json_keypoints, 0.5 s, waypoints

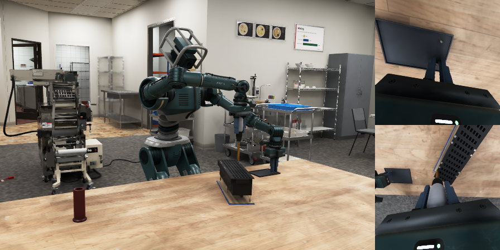R 515 -65 258, 0 -1 -100, 0 -100 1, 35. L 541 227 19, 0 0 -100, 30 96 0, 11. Base. Camera 1454 -1353 502, -70 70 -14, 71 71 2
{"right": {"points": [515.1, -64.4, 377.7, 515.3, -37.8, 257.5, 515.3, -92.4, 257.8]}, "left": {"points": [540.8, 227.9, 139.2, 545.8, 242.4, 19.1, 536.6, 212.5, 19.2]}, "base": [0.0, 0.0, 0.000]}

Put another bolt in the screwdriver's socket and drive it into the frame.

{"right": {"points": [514.3, -64.3, 371.7, 513.9, -55.2, 251.6, 514.0, -75.2, 251.7]}, "left": {"points": [540.8, 227.9, 134.5, 545.7, 242.3, 14.5, 536.4, 212.4, 14.6]}}
